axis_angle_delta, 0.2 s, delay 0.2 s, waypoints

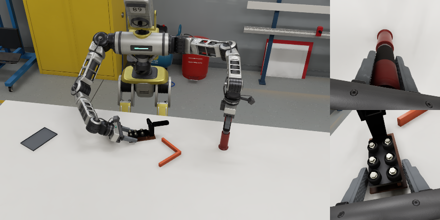R 483 -14 17, -24 85 -47, 96 26 0, 58. L 526 432 149, 0 0 -100, 97 -25 0, 33. Base. Camera 1684 150 1055, -81 -1 -59, -3 100 2

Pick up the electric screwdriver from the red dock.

right position: 0.0 0.0 0.0; rotation: 0.58 -0.81 -0.06 0.4; gripper: 4.5
left position: 0.0 -0.1 1.3; rotation: 0.19 0.98 0.02 0.1; gripper: 1.0
base: 0.0 0.0 0.0
